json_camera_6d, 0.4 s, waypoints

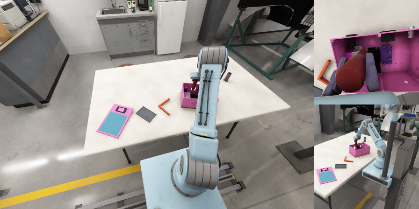R 328 -198 939, 1 26 97, 100 2 -1, 34. Base. Camera 1568, 0 -63 -78
{"arm": {"position": [0.328, -0.198, 0.939], "rotation": [0.026, -0.967, 0.255, 1.000, 0.023, -0.015], "gripper": 0.034}, "base": [0.000, 0.000, 0.000]}

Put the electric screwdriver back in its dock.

{"arm": {"position": [0.329, -0.202, 0.934], "rotation": [0.027, -0.966, 0.256, 1.000, 0.024, -0.013], "gripper": 0.000}, "base": [0.000, 0.000, 0.000]}
